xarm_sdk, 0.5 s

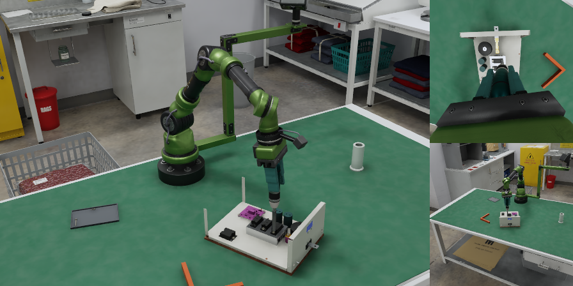R 509 60 212, 12 8 -99, 58 -81 1, 30. Camera 1417 -569 905, -79 40 -46, 47 88 -4
arm.set_servo_cartesian([509.1, 60.3, 211.8, 179.6, -8.3, 35.6])
arm.set_gripper_position(274)

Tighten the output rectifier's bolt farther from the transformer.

arm.set_servo_cartesian([508.4, 60.3, 208.2, 179.7, -8.3, 35.5])
arm.set_gripper_position(186)
